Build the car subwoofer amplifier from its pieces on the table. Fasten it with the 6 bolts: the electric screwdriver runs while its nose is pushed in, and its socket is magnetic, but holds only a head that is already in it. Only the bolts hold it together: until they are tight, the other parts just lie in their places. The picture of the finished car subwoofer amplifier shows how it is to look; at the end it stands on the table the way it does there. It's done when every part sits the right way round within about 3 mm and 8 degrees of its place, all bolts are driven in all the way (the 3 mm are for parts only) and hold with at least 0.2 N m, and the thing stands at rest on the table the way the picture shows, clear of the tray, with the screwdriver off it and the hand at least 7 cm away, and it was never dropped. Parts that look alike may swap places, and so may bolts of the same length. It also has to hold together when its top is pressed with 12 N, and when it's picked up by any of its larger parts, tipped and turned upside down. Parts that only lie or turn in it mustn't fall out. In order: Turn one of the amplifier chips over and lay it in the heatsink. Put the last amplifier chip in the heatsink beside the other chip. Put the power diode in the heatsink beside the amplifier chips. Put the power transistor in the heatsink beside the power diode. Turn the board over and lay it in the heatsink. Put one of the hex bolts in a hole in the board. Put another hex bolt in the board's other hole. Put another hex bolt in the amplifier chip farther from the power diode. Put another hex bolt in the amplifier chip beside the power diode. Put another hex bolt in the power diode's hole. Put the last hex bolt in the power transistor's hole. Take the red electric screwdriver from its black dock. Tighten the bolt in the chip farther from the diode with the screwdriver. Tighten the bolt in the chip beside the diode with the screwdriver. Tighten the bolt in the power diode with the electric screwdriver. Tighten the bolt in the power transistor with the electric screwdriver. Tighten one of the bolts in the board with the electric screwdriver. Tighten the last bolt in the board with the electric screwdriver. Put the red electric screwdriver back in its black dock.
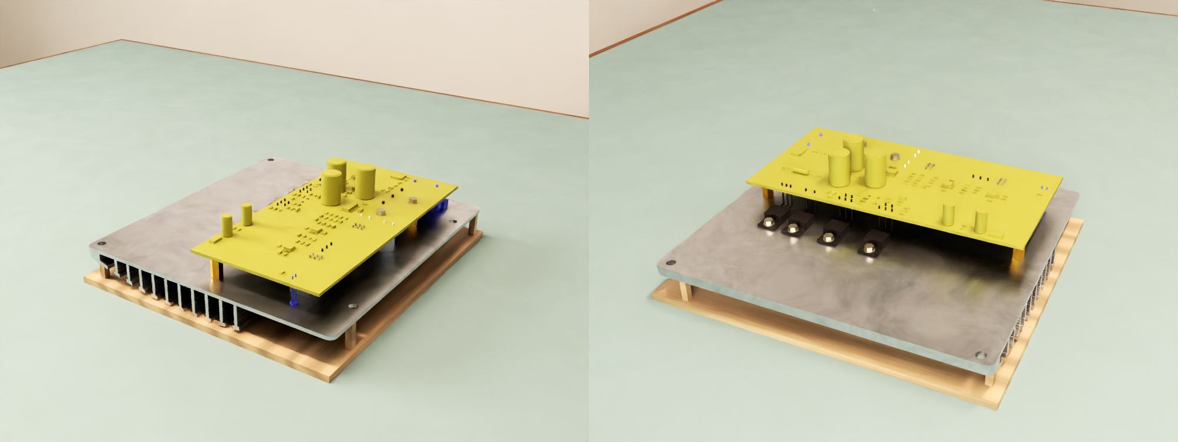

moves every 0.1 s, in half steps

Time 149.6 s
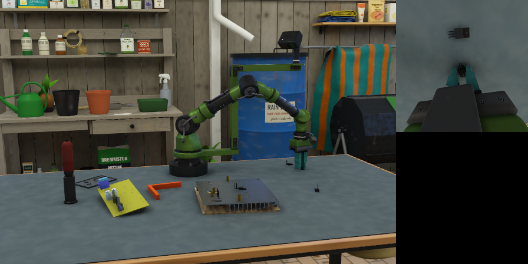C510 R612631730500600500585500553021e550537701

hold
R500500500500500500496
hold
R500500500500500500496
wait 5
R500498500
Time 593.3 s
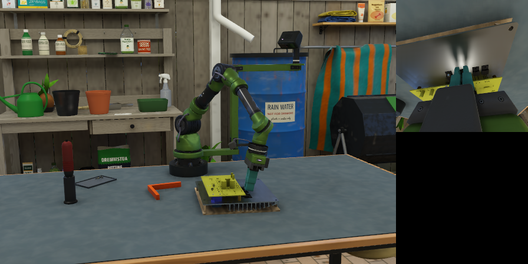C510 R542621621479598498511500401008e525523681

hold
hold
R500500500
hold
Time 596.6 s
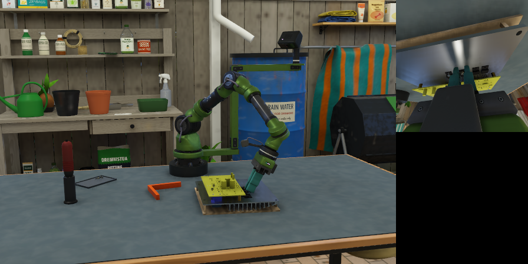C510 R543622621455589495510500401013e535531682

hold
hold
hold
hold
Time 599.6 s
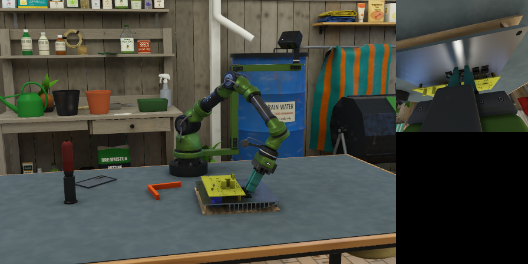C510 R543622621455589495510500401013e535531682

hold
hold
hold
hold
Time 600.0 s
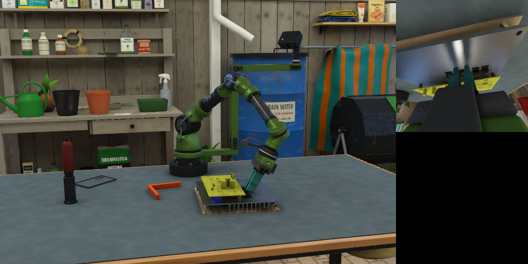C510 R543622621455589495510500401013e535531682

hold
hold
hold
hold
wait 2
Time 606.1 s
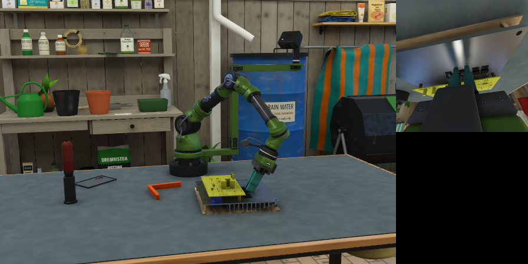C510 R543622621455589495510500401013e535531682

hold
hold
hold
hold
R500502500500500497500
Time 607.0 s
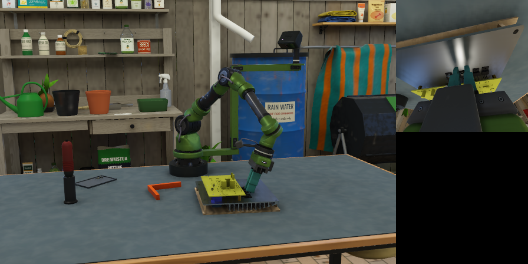C510 R543622621469595497511500401013e530527681

R503496500501500476500
R500498500501500482500
hold
hold
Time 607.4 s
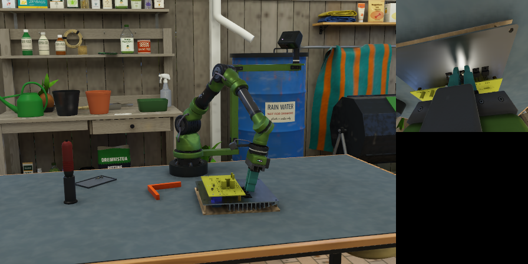C510 R543622621479598498511500401013e525523680

hold
R500500500500500500496
hold
hold
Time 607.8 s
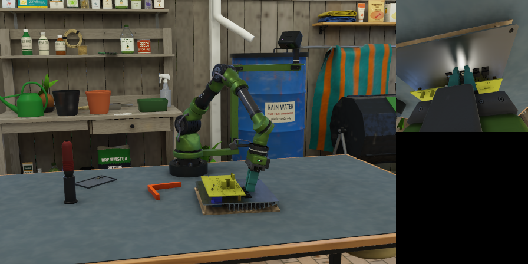C510 R543622621479598498511500401011e525523680

R501498499500500500506
R500498497
R500502497
hold
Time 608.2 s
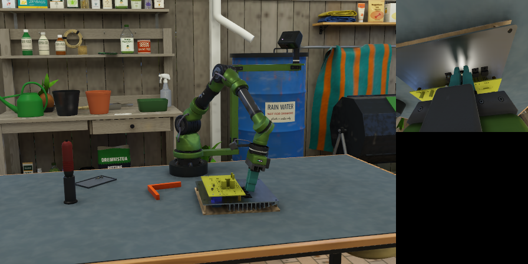C510 R543622621479598498511500401009e525523680

hold
R499500499500500500504
R499500501
hold
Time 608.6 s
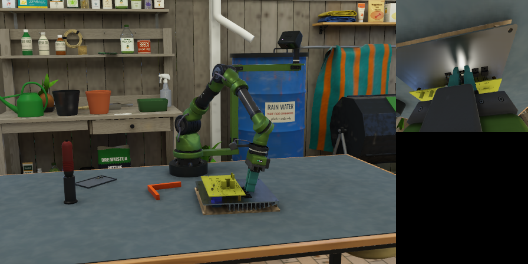C510 R543622621479598498511500401013e525524680

hold
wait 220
R499498501
R497492500
R494480497500504500500
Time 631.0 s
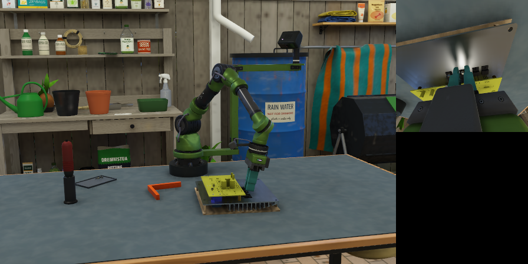C510 R543621621479598498510500401013e524523680

R486464497501508499500
R472450497501512499500
R455440497500518497500
R438438497500524497513
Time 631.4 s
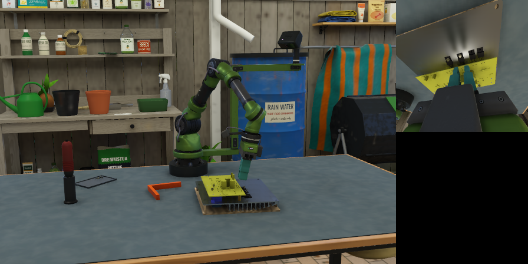C510 R535609620481598500499500400013e519518683

R422444499500526497500
R412454503500526497500
R407462506500526497500
R402468508500526497500e465478521
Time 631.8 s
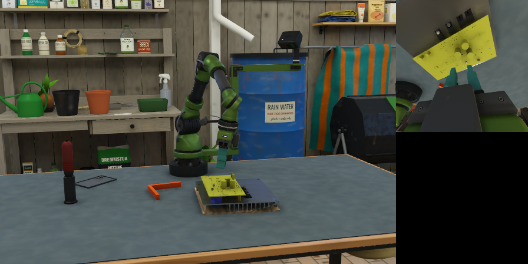C510 R516600621484599503479500402026e509511687

R401474509500524497500
R398478512500522497500
R394480516499522499500
R393482520499522499500
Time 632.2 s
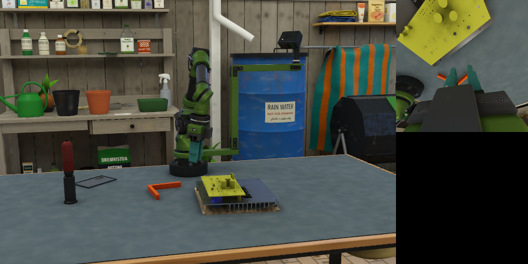C510 R493595624487599505463500407026e501507692

R391488525499522499500
R391492527500522497500
R396496532500520497500
R401498537499522499500
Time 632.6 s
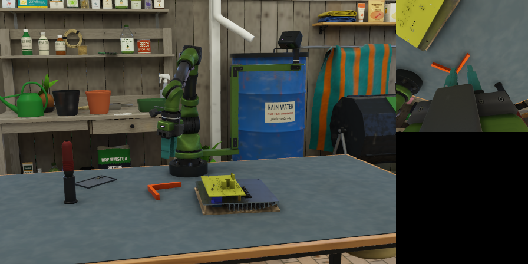C510 R470593631490599506448500415026e493505695

R403498541499522499500
R404498546499520499500
R407502551499520499500
R408502553499522499500
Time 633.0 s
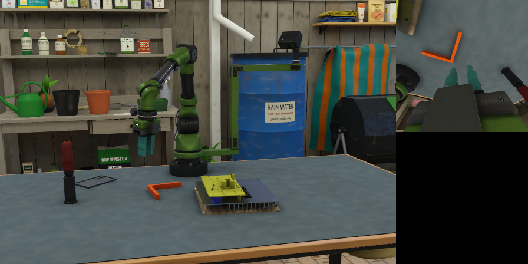C510 R449594641493600506435500424026e488503699

R411504550499522499500
R413508549499522499500
R415512551499522499500
R418512557497522500500
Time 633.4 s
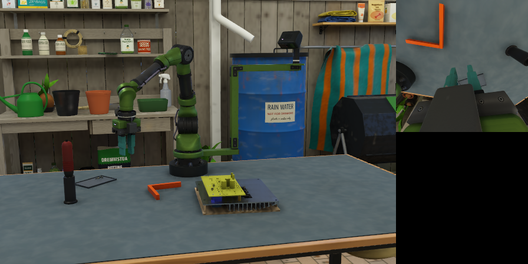C510 R430595653496600506423500436026e483504698

R423514561497522500500
R424514563499522499500
R424518565499524499500e473512476
R425522570497524500500
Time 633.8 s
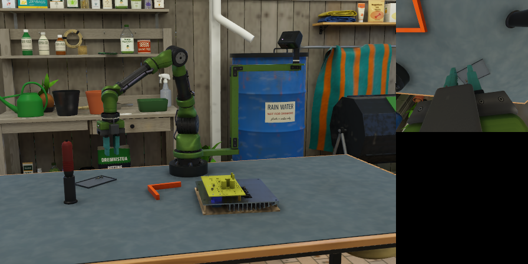C510 R413599667498600505413500451026e478505695

R430528577497524500500
R437536578497526500500
R442544575497526500500
R449552571497526500500
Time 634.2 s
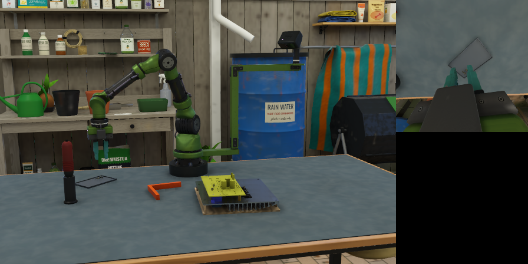C510 R400608684499600502405500468026e468509691

R459562558497526500500
R471570547497522500500
R482564533497518500500e456532479
R490550518499514501500
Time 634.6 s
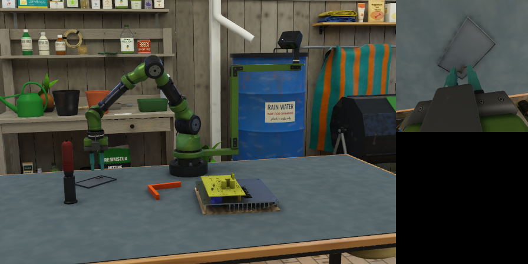C510 R394622693500600500401500484026e456516687

R496534507
R499520501500502500500
R501510499
hold
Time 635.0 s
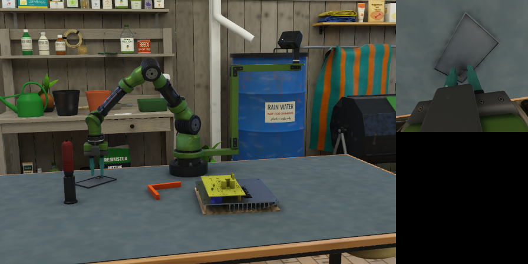C510 R394626693500600500401500486026e453518685

hold
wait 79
R500500500500502500497
R499502501500500500500
R496506501
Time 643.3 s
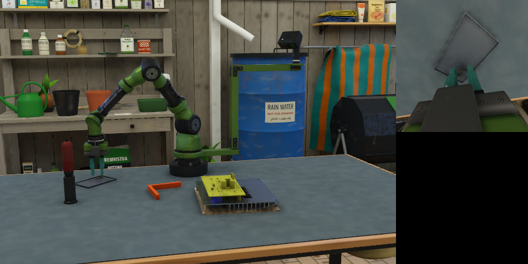C510 R394626693500600500401500486026e453518685

R496508501500498500500
R499510501500496500500
R499512501
R500514500500498500500
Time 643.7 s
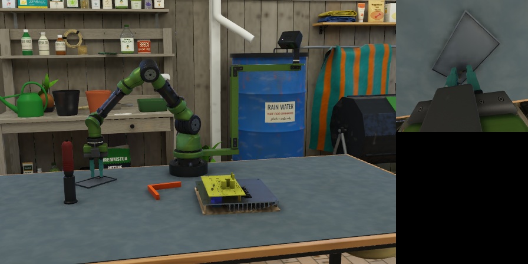C510 R393628693500600500401500484023e451519685

R500514500500498500500
R500514500500498500503
R500510500500500500500
R501506499
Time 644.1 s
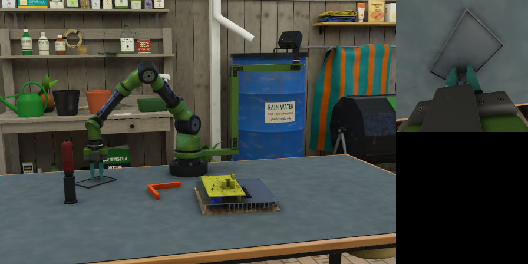C510 R393631693500600500401500483026e450521684

R501504499500500500497
hold
hold
hold
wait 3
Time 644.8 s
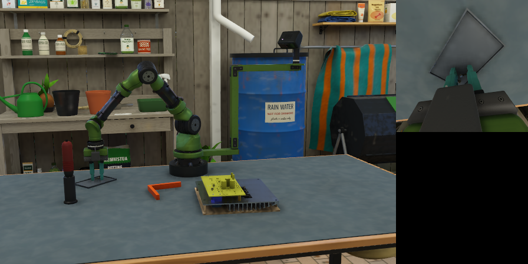C510 R393631693500600500401500483026e450521684

hold
R500500500500500500497
hold
R500500500500500500497
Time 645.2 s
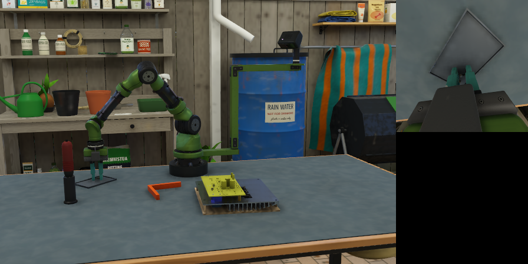C510 R393631693500600500401500483020e450521684

hold
R500500500500500500497
hold
R500500500500500500497
hold
hold
R500500500500500500497
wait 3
R499496501
R499490501
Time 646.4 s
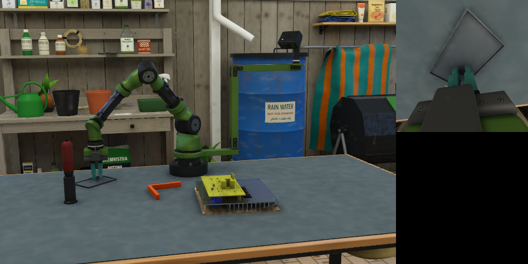C510 R393631693500600500401500483016e450521684

R499484499500506500500
R500484497500512500500
R500488497500520500500
R501494496500528500500
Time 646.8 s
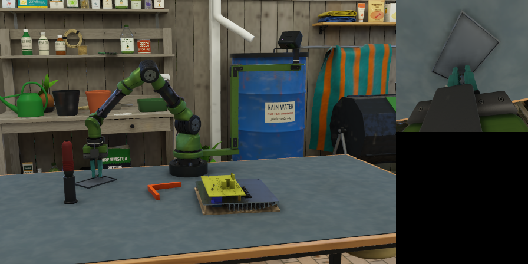C510 R393628693500600500400500492016e451520684

R501498496500534500500
R503500497500536500500
R503500497500536500500
R503500497500538500500
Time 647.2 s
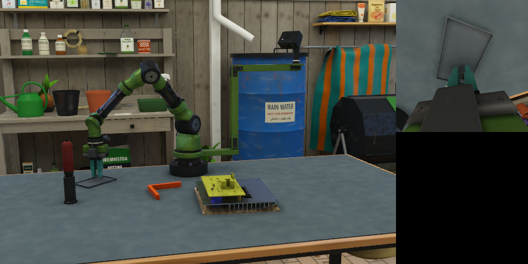C510 R394628692500600500402500518016e453521681

R503502497500536500500
R503502497500536500500e506512480
R503502497500536500500
R503500497500536500500
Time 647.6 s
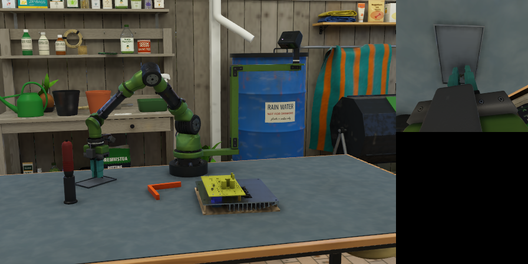C510 R394628691500600500411500545016e454523678

R504500499500536500500
R504500496500538500500
R504500496500536500500
R503500497500536500500
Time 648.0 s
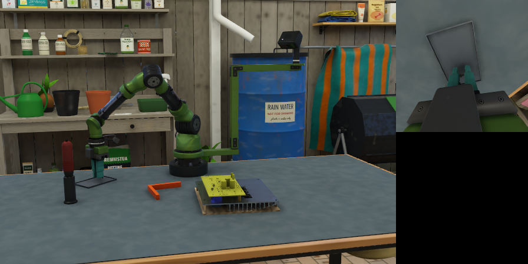C510 R395628691500600500426500568016e456524675

R501500499500536500500
R503502497500536500500e506514480
R503502497500536500500
R503500497500536500500
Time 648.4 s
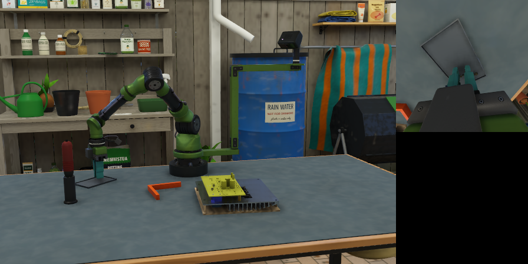C510 R396628690500600500448500585016e457527671

R503500497500536500500
R501500496500536500500
R503500494500536500500
R501500496500536500500
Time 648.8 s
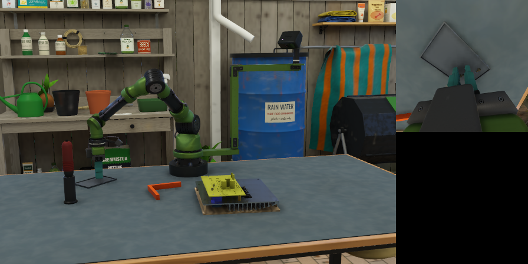C510 R396628689500600500473500596016e458529668

R503500497500536500500e507518482
R501500499500536500500
R503502497500536500500
R501500496500538500500
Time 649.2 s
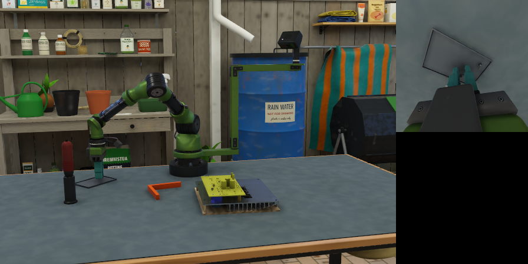C510 R397628689500600500501500600016e460532664

R504498496500538500500
R503498497500536500500
R503500497500536500500
R501500496500536500500
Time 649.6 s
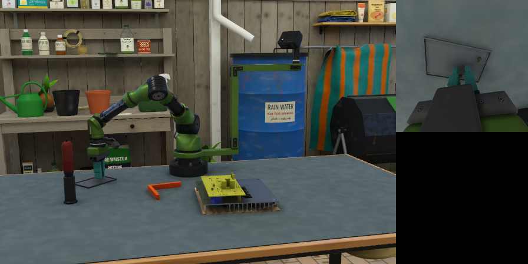C510 R397628688500600500529500596016e461535661

R503500497500536500500
R503500497500536500500e507520484
R503502497500532500500
R501506499500526500500
